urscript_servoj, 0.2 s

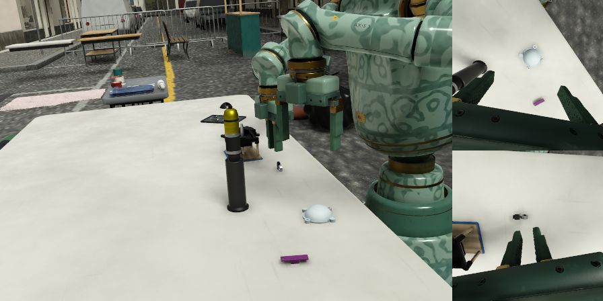R joints 71 -6 -75 83 104 -129 112, 424 98 76, -1 -1 -100, -28 96 -1, 20. L joints 68 74 -54 119 126 -122 120, 420 362 166, 0 0 -100, -57 82 0, 110. Torso joints 264. Base. Camera 677 1183 428, -11 -95 -31, -99 14 -8
servoj([1.2434, -0.1127, -1.3049, 1.4431, 1.8231, -2.2552, 1.9528]) # right
rq_move(209) # right
servoj([1.1924, 1.2830, -0.9451, 2.0843, 2.2076, -2.1235, 2.0884]) # left
rq_move(0) # left
set_torso([0.264])
set_base([0.000, 0.000, 0.0000])

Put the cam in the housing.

servoj([1.2038, -0.1119, -1.3077, 1.4276, 1.7530, -2.2190, 1.9055]) # right
servoj([1.1918, 1.2833, -0.9446, 2.0834, 2.2077, -2.1224, 2.0867]) # left
set_base([0.000, 0.000, 0.0001])
